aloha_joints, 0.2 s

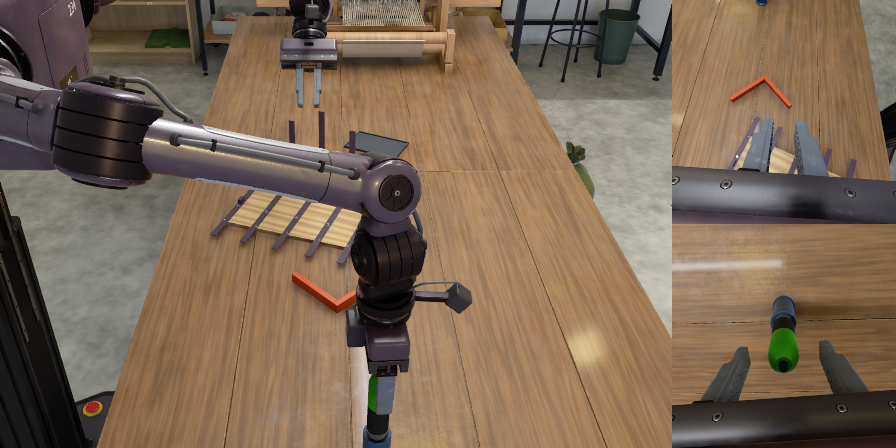R joints 102 40 -126 60 -69 21 -72, 592 -380 974, 0 0 -100, 7 -100 0, 68. L joints 77 71 -76 93 -73 37 -153, 482 257 1073, -1 -71 -71, -100 0 1, 20. Torso joints 805. Base. Camera 533 -1010 1655, 0 82 -57, 100 0 0
[1.347, 1.240, -1.327, 1.625, -1.269, 0.651, -2.663, 0.18, 1.773, 0.693, -2.192, 1.056, -1.205, 0.373, -1.251, 0.61, 0.805, 0.000, 0.000, 0.000]

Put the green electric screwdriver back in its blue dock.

[1.346, 1.239, -1.327, 1.624, -1.269, 0.651, -2.664, 0.55, 1.845, 0.694, -2.188, 1.066, -1.280, 0.396, -1.272, 0.61, 0.805, 0.000, 0.000, 0.000]
